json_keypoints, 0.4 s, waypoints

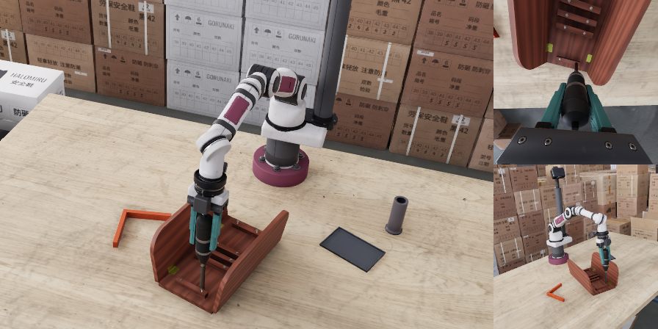R 569 -71 188, 13 -2 -99, 14 99 0, 37. Camera 1606 226 1195, -79 -16 -59, -25 97 7
{"arm": {"points": [554.1, -68.4, 307.3, 565.6, -99.0, 188.3, 573.4, -42.4, 188.2]}}

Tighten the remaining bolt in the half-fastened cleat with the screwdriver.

{"arm": {"points": [555.6, -67.7, 304.4, 567.6, -93.8, 185.5, 574.1, -46.7, 185.3]}}
